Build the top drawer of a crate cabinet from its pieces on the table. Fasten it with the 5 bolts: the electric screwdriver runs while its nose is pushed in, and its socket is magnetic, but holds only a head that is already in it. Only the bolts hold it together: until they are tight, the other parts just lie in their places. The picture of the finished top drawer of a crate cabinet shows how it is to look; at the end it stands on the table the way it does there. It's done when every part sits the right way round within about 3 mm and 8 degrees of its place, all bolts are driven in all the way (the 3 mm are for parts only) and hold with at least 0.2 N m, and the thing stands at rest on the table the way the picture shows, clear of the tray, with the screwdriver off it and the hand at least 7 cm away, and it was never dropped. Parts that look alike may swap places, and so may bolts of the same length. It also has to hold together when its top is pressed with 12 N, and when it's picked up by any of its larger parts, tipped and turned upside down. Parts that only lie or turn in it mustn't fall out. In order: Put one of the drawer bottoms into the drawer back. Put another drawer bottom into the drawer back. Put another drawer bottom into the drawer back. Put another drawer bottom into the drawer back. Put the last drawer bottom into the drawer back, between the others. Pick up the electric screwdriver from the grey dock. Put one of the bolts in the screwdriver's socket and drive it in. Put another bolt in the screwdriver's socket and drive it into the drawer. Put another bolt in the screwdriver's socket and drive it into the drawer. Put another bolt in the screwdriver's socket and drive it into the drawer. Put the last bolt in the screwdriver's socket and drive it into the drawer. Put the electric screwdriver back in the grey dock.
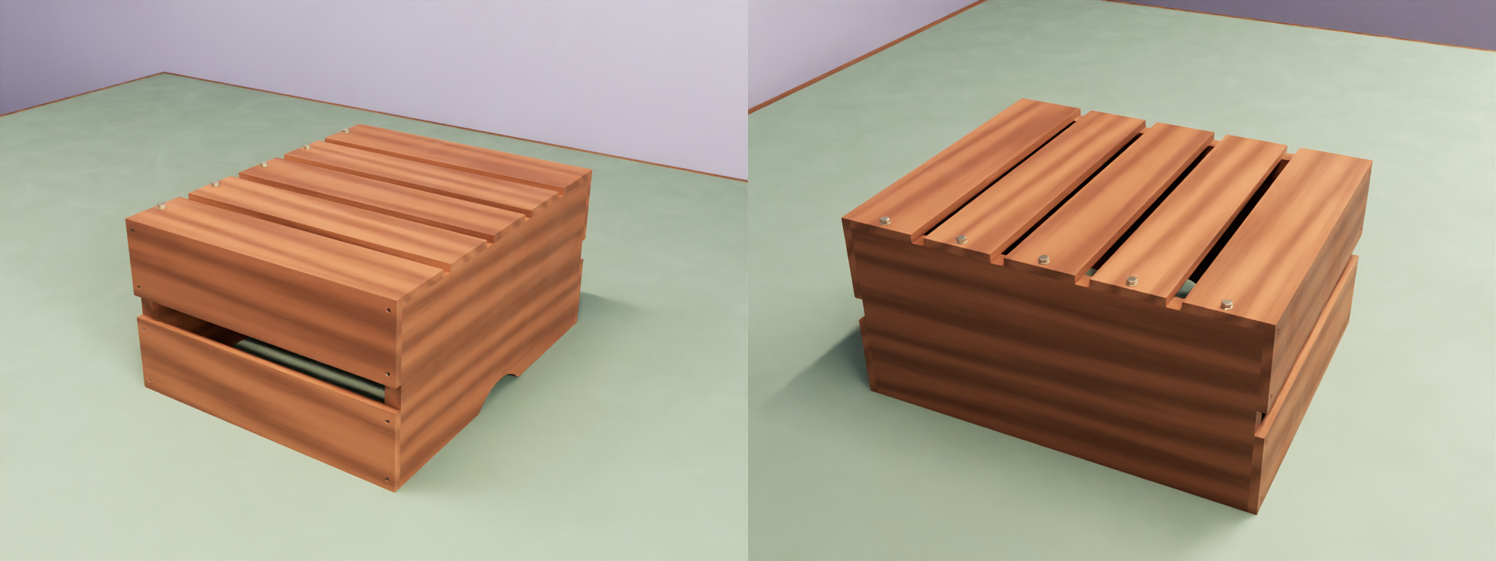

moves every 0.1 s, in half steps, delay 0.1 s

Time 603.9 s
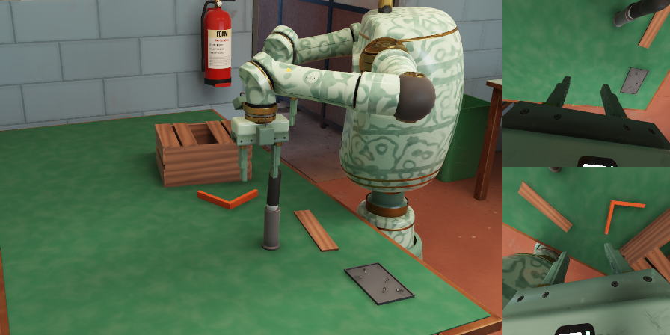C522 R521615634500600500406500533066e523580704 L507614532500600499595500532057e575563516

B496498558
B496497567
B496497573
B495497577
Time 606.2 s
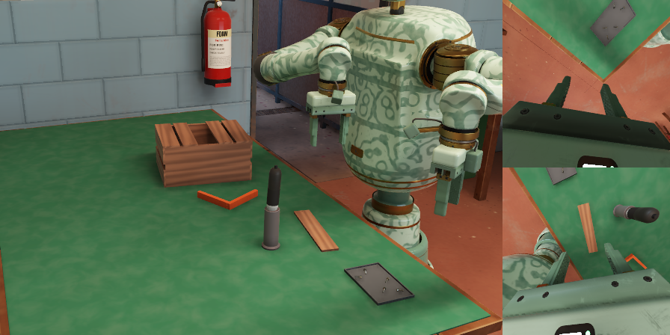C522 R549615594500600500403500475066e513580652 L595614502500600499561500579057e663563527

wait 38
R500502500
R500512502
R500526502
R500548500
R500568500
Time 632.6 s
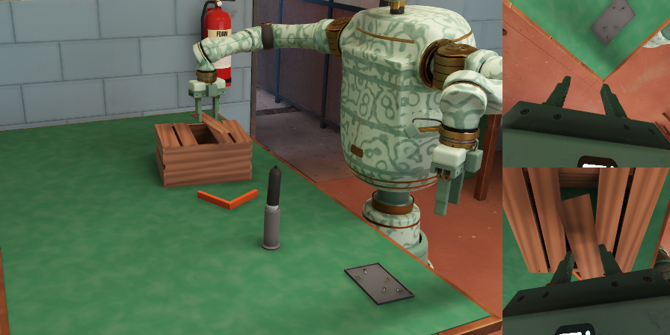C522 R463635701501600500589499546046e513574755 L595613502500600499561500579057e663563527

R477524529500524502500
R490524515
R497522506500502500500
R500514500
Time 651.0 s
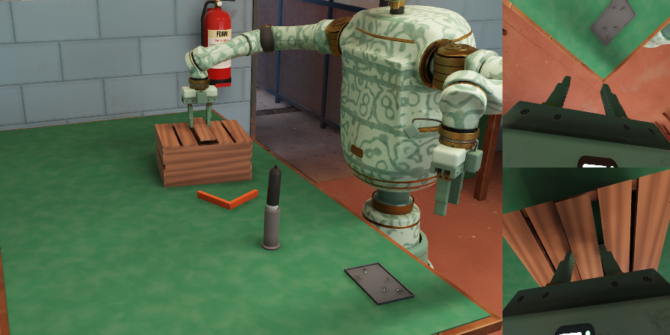C522 R457643709501600500596500527046e513576755 L595613502500600499561500579057e663563527

R501508504
R501508504
R501506504
R501504504
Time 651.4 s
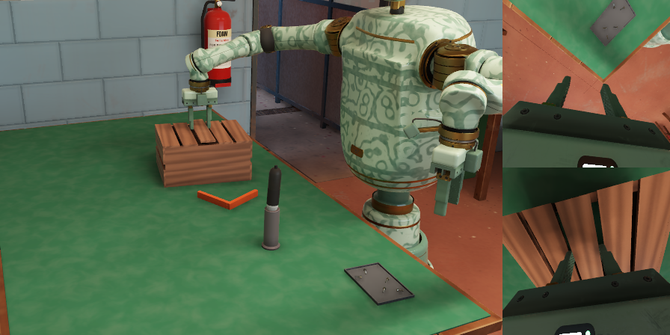C522 R457645710501600500596500527046e513577755 L595613502500600499561500579057e663563527

R502504502
R502502500500502500500
hold
R500500500
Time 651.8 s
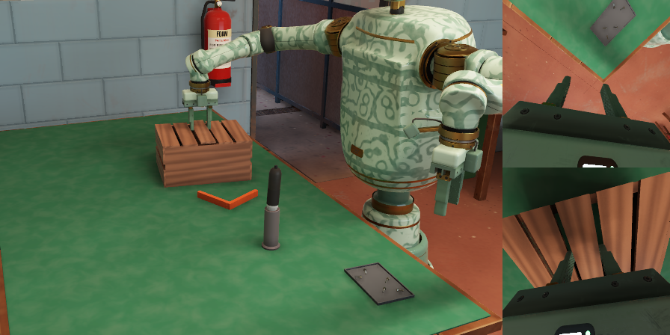C522 R457646710501600500596499526046e513577755 L595613502500600499561500579057e663563527

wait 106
R502498500
R502498500500498500500
hold
hold
hold
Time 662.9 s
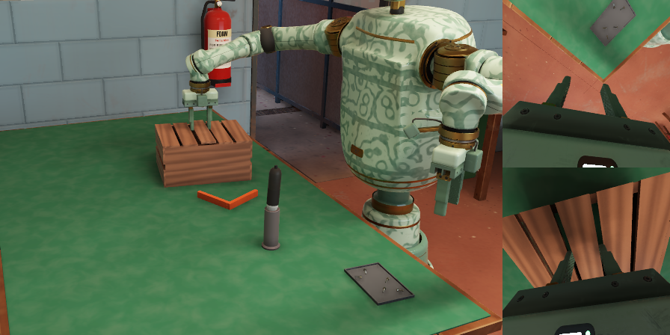C522 R457646710501600500596499527046e513577755 L595613502500600499561500579057e663563527

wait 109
R500500500500500500515
R500500500500500500511
hold
hold
hold
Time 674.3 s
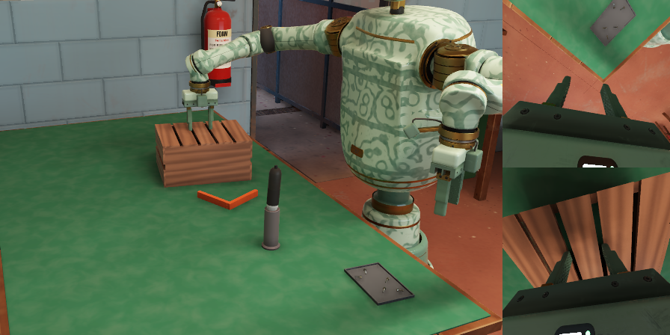C522 R457646710501600500596499527057e513577755 L595613502500600499561500579057e663563527

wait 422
R500494500
R500490500
R500484500
R502478498
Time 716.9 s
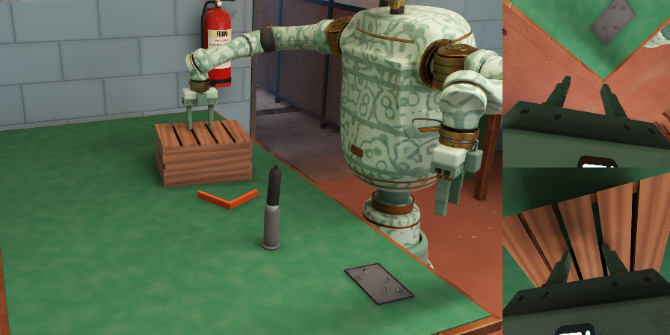C522 R457645710501600500596499527057e513577755 L595613502500600499561500579057e663563527

R504474488
R508472477500496500503
R517472456500492500500
R528474439500492500500
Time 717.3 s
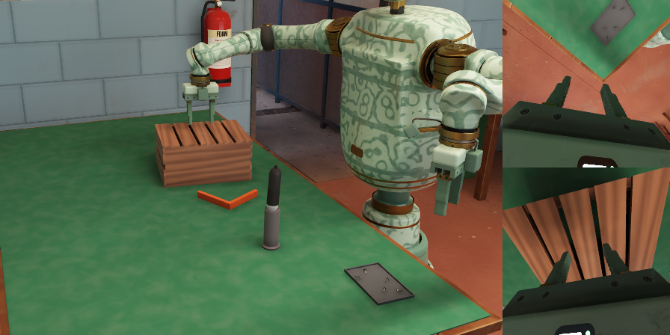C522 R458639706500600500596500529060e513575755 L595613502500600499561500579057e663563527

R534476424500490500500
R540478413500486500500
R542480409500486500500
R545484408500486498500
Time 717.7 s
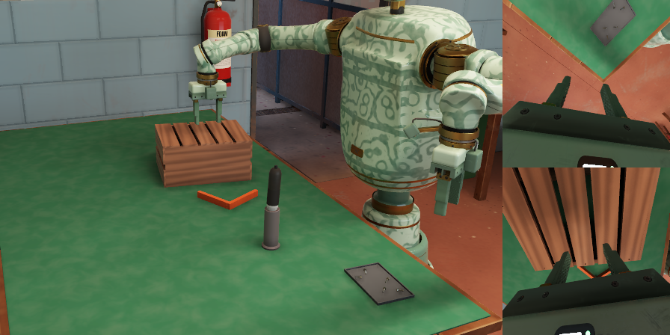C522 R466634690500600500593500537060e509575751 L595613502500600499561500579057e663563527

R543484405500486498500
R543484405498486500500
R541482405498486500500e467492440
R540482409500484500500
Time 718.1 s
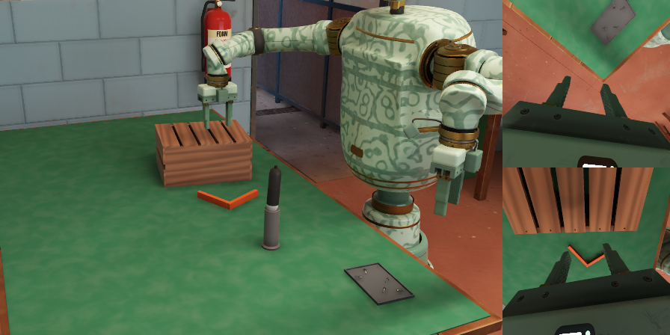C522 R475631670500600500589500546060e503576740 L595614502501600499561500579057e663563527

R539480407500486500500
R541482405500486500500
R541480403498486500500
R543480403498486500500
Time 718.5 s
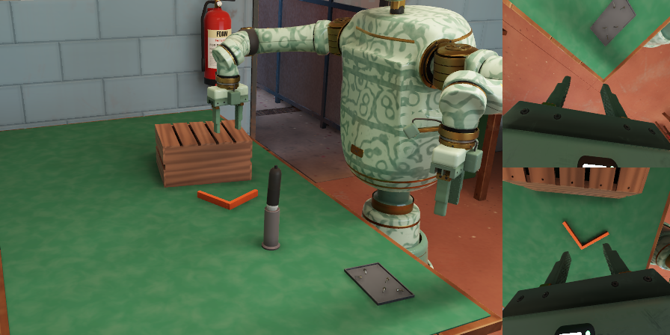C522 R483628652500600501584499554060e496574724 L595614502501600499561500579057e663563527

R541480405500486500500
R541482405500486500500
R541482403498486500500
R543484403498486500500
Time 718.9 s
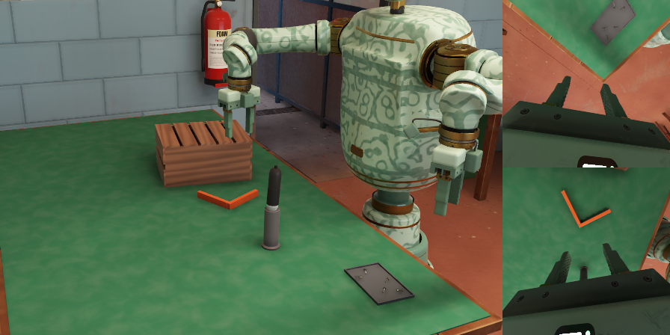C522 R493623629500600501577499564060e493572705 L595614502501600499561500579057e663563527

R543482405498486500500
R543480407498486500500
R541480405498484500500
R541484403500484500500e531498404
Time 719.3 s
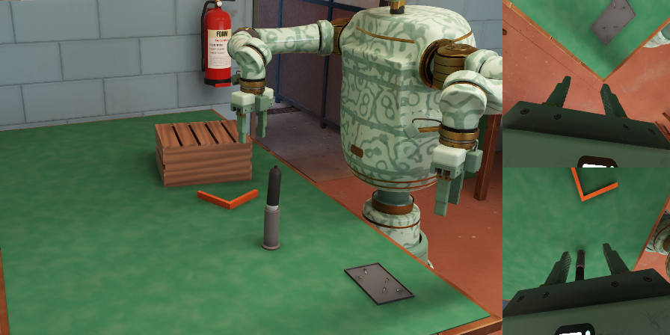C522 R502620609501600501570499571060e495569684 L595613502501600499561500579057e663563527

R541486403498486500500
R541486403498486502500
R536488412498488502500
R530492426498490502500
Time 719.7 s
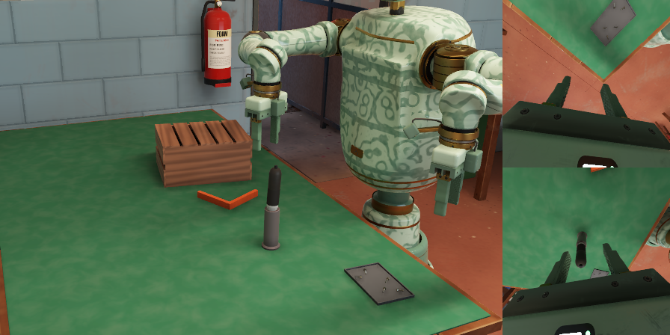C522 R511617588501600501562499579060e503567663 L595613502500600499561500579057e663563527

R520492446498492500500
R512492463498494500500
R505496483
R501498494
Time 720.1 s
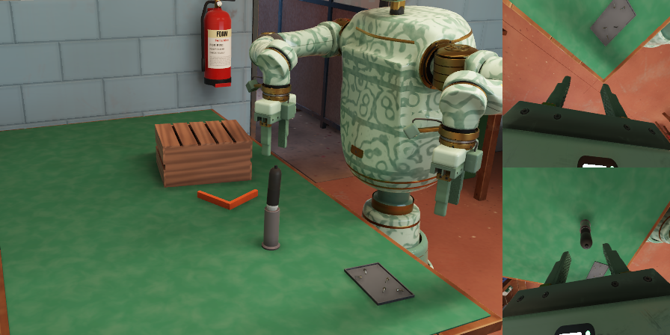C522 R515615578501600501558499582060e512567651 L595614502500600499561500579057e663563527

hold
hold
hold
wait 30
R502500502500500500492
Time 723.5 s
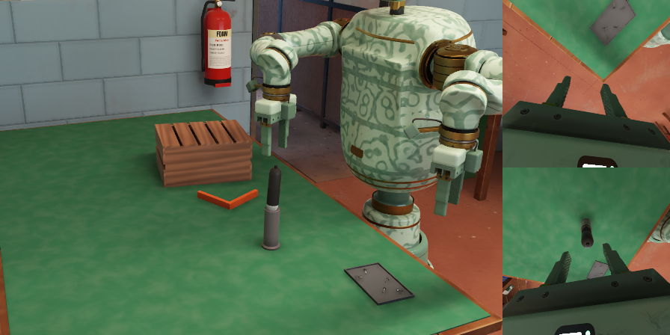C522 R515615577501600500558499582060e512567651 L595614502500600499561500579057e663563527

R502504502
R502510502
R502518500
R504526501
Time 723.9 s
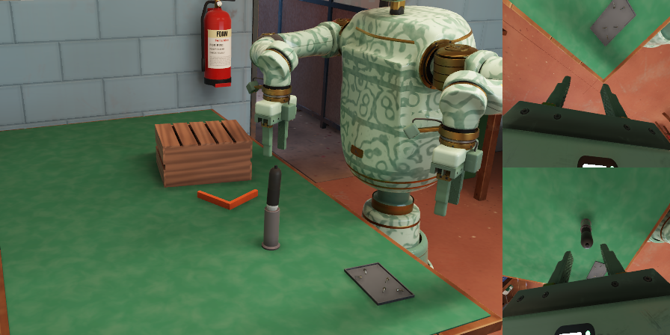C522 R515616578501600500558499582052e512567651 L595614502500600499561500579057e663563527

R504538501
R502550500
R502558500
R502560500
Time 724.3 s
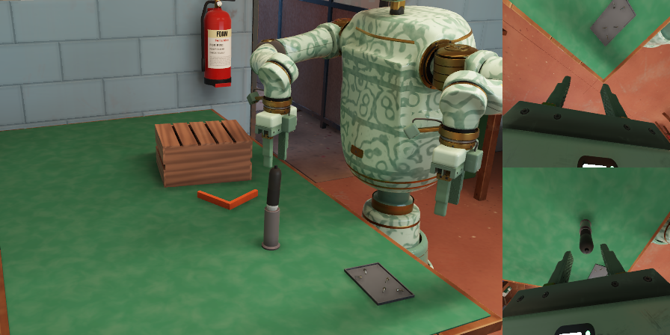C522 R516623578501600500558499582052e512572651 L595614502500600499561500579057e663563527

R502560500
R502554500
R500542500
R498530500
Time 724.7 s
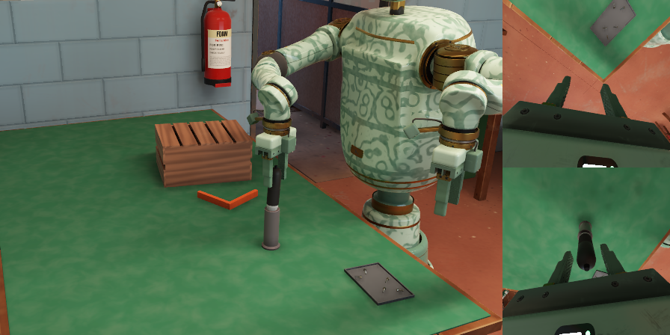C522 R516637577501600501558499582052e514580651 L595614502500600499561500579057e663563527

R500518500
R500508500
hold
R502500502
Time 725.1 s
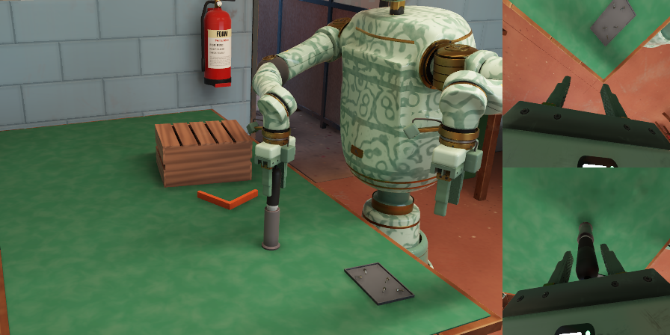C522 R516642577501600500558499582052e515583651 L595614502500600499561500579057e663563527

R502500502500500500460
R500500502500500500460
R500498500500500500466
hold
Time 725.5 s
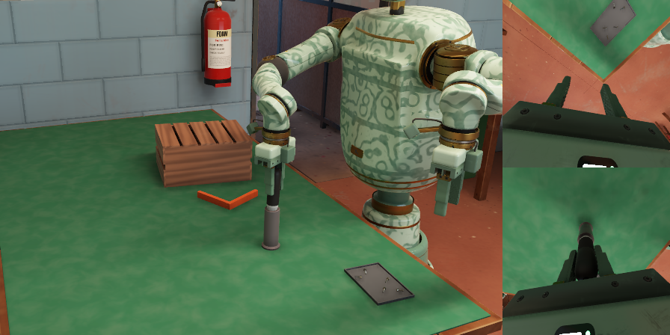C522 R516642577501600500558500582031e515583651 L595614501500600499561500579057e663563527

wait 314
R502496502
R502486502 L502496502
R502472500 L502490502
R502448498 L502484502
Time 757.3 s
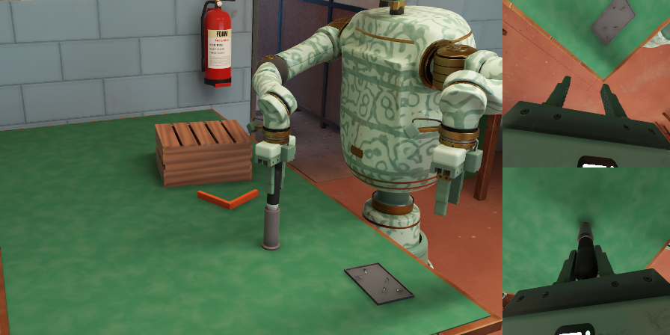C522 R516641577501600500558499582031e515583651 L595613502500600499561500579057e663563527

R502424498 L500482502500498500500
R502404500 L497490506500490500500
R501396504 L492502511500480500493
R501392504 L485526518500464500500
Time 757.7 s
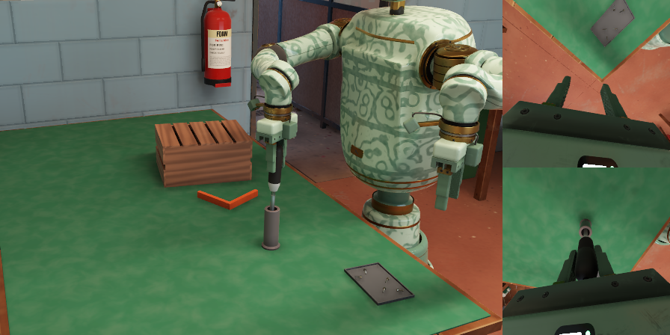C522 R516624577501600500558499582031e513574650 L595611502501600499557500582057e663563527

R505396505 L478550525500448500493
R523412508 L475570533500434500500
R543432513 L474582536500426500493
R565454522 L476588539500422502500
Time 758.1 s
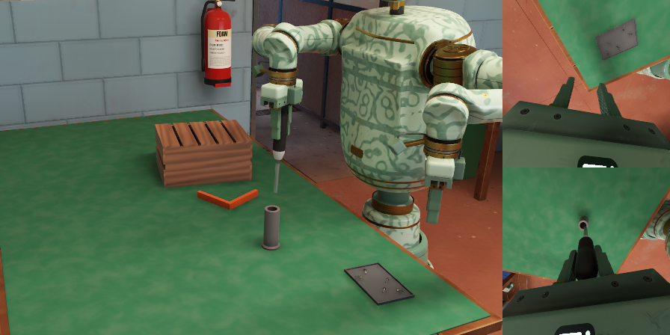C522 R520605578501600500558500582031e512561651 L590623508501600499519500598037e660563525

R585470527 L476592539500422502493
R587480528 L474590540500422502500
R577486524 L471590542500422502493
R556492519 L470590540500420500500
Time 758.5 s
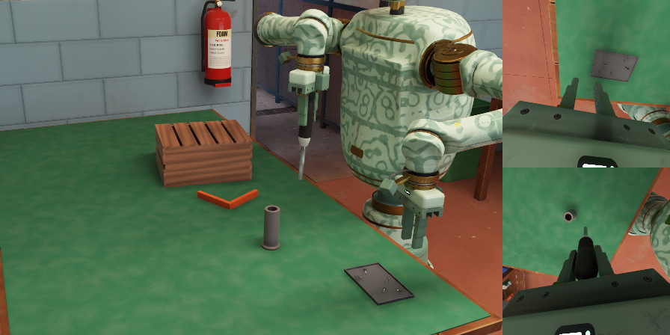C522 R534599583500600500558500582031e512554652 L585640515501600500469501595030e654566522

R534494513 L472590538500422500493
R517496507500500500500 L474584535500430502500
L477574529500440502495e455526491
L485562520500456502500
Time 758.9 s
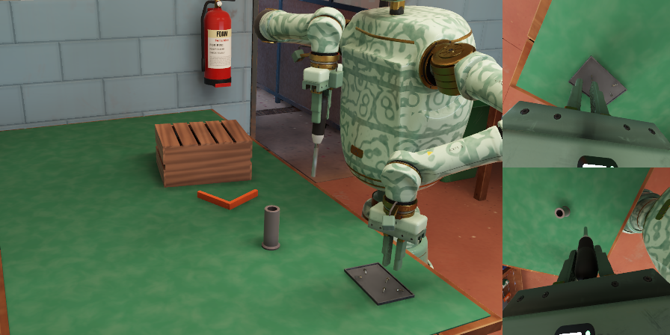C522 R542598586500600500558500582031e513551652 L578661523501600501420501560011e644572519

L488550514498472502500
L496538510498486500500
L497524504
L500514500
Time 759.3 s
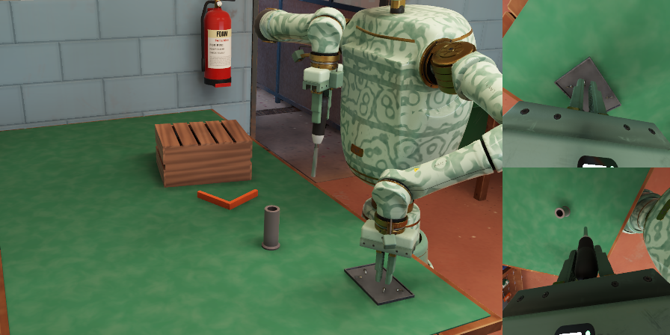C522 R542598586500600500558500582031e513551652 L576671526501600500410501544011e637577518

L502508500
hold
hold
hold
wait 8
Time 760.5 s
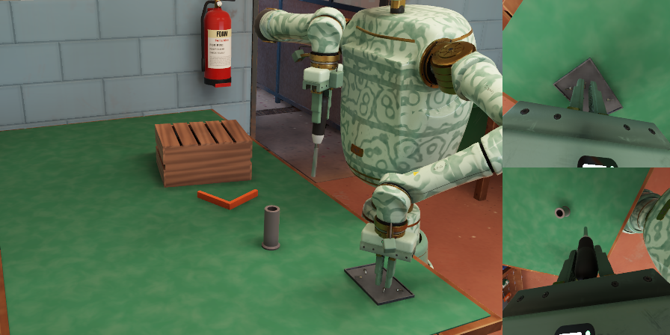C522 R542598586500600500558500582031e513551652 L576673526501600500410501545011e636578518

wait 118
L500500502
L500502502
L502506502
L504508503502498500500
L503510505
L501510504
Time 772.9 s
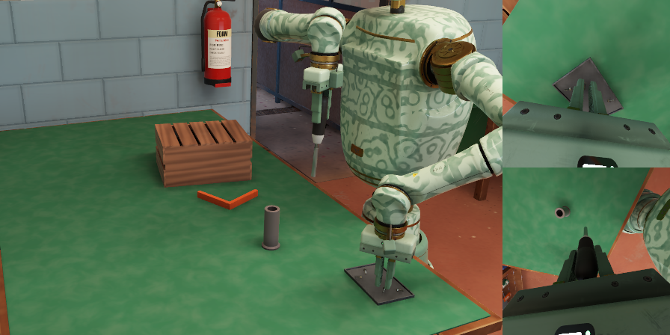C522 R542598586500600500558500582031e513551652 L576674526501600500410501544011e636579518

L502510502
L502508502
L501508504
L503508505
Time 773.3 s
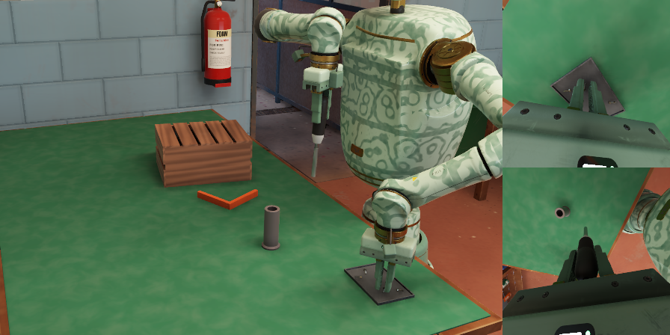C522 R542598586500600500558500582031e513551652 L577676527501600501410500544011e635579518

L502508502
L502506502
L500504500
L500504500
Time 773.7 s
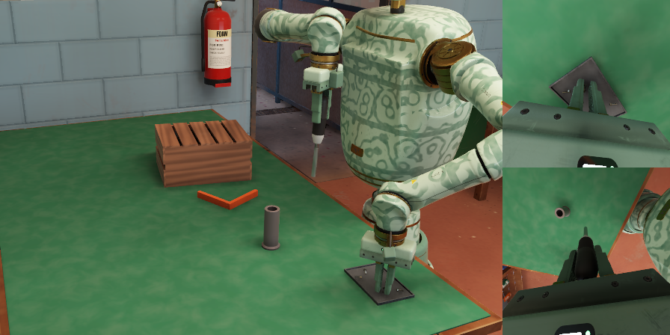C522 R542598586500600500558500582031e513551652 L577678527501600501410500544011e634580518

L502504500
L502504500
hold
L500500500
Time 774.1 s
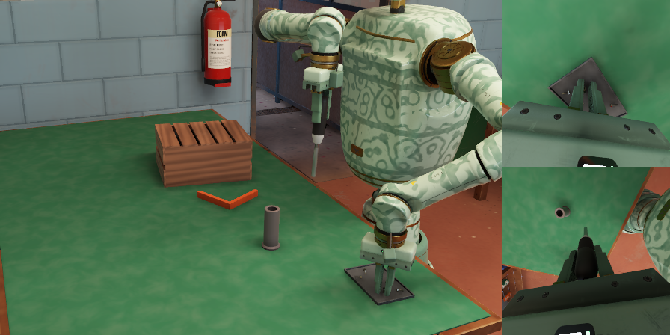C522 R543598586500600500558500582031e513551652 L577679527501600501410500544011e634581518

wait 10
L502500500
hold
L502500500500500500497
hold
L500500500500500500497
